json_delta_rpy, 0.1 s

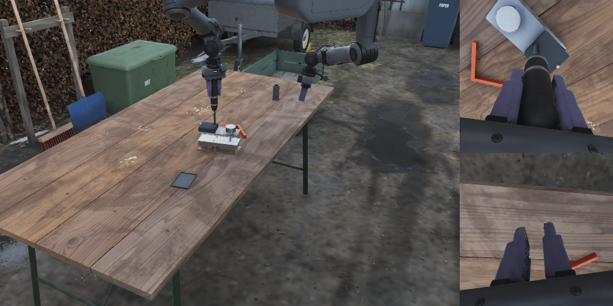R 413 -288 183, 11 14 -98, -77 64 0, 20. L 447 189 283, 0 0 -100, 17 98 0, 33. Base. Camera -1180 1005 975, 77 -42 -48, -48 -88 0

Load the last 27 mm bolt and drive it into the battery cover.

{"left": {"grip": 0.00}}
